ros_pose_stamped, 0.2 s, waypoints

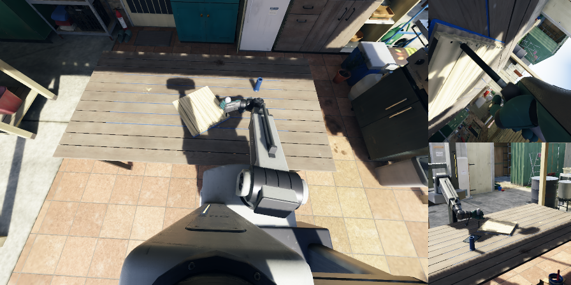R 585 153 142, 71 71 -6, -70 69 -18, 0, tips 35 65 101, 18 32 74, 5 29 74, -8 26 68, -20 27 69. Base. Camera 9 173 884, 36 1 -93, 3 -100 0
pose: {position: {x: 0.5849, y: 0.1530, z: 0.1423}, orientation: {x: -0.338, y: 0.645, z: 0.204, w: 0.654}}
gripper: {position: 0.0000}
thumb: {thumb_x: 0.0355, thumb_y: 0.0654, thumb_z: 0.1014}
index: {index_x: 0.0183, index_y: 0.0318, index_z: 0.0744}
middle: {middle_x: 0.0051, middle_y: 0.0291, middle_z: 0.0739}
ring: {ring_x: -0.0083, ring_y: 0.0260, ring_z: 0.0683}
little: {little_x: -0.0196, little_y: 0.0274, little_z: 0.0688}
base: {forward: 0.0000, left: 0.0000, turn_left: 0.000}

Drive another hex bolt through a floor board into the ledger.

pose: {position: {x: 0.5849, y: 0.1530, z: 0.1407}, orientation: {x: -0.336, y: 0.641, z: 0.205, w: 0.658}}
thumb: {thumb_x: 0.0342, thumb_y: 0.0666, thumb_z: 0.1009}
index: {index_x: 0.0196, index_y: 0.0318, index_z: 0.0740}
middle: {middle_x: 0.0052, middle_y: 0.0291, middle_z: 0.0738}
ring: {ring_x: -0.0083, ring_y: 0.0271, ring_z: 0.0554}
little: {little_x: -0.0179, little_y: 0.0282, little_z: 0.0478}
base: {forward: 0.0001, left: 0.0001, turn_left: 0.000}
